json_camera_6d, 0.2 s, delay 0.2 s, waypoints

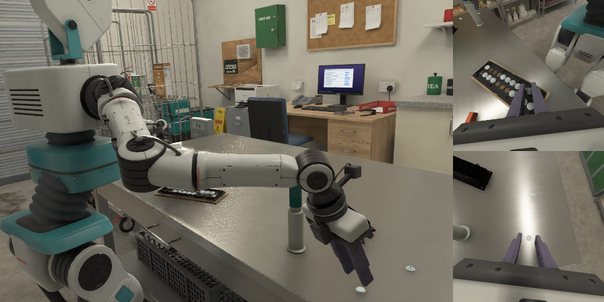R 264 244 703, 44 81 38, 41 20 -89, 36. L -216 126 1315, 20 85 -49, -97 11 -21, 18. Base. Camera 472, -6 -97 -25
{"right": {"position": [0.264, 0.244, 0.703], "rotation": [0.798, -0.549, 0.247, 0.411, 0.198, -0.890], "gripper": 0.036}, "left": {"position": [-0.216, 0.126, 1.315], "rotation": [0.122, -0.522, -0.844, -0.972, 0.111, -0.209], "gripper": 0.018}, "base": [0.000, 0.000, 0.000]}

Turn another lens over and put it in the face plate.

{"right": {"position": [0.264, 0.243, 0.703], "rotation": [0.797, -0.549, 0.250, 0.414, 0.196, -0.889], "gripper": 0.036}, "left": {"position": [-0.216, 0.133, 1.319], "rotation": [0.122, -0.521, -0.845, -0.971, 0.112, -0.209], "gripper": 0.013}, "base": [0.000, 0.000, 0.000]}
